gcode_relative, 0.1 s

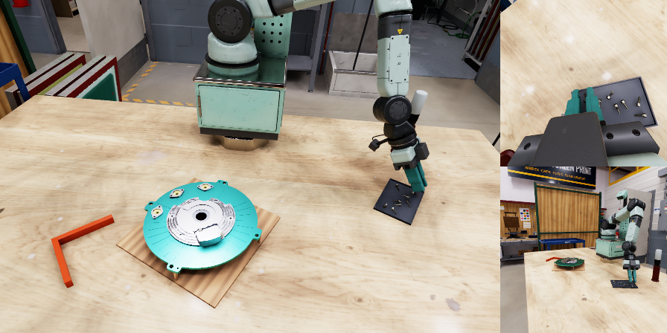R 231 509 41, 32 50 -81, 84 -53 0, 13. Camera 916 107 600, -78 -6 -62, -11 99 3

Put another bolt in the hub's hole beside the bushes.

G91 G1 X-0.9 Y0.3 Z-1.5 A1.7 B-1.2 C0.0 S13.2
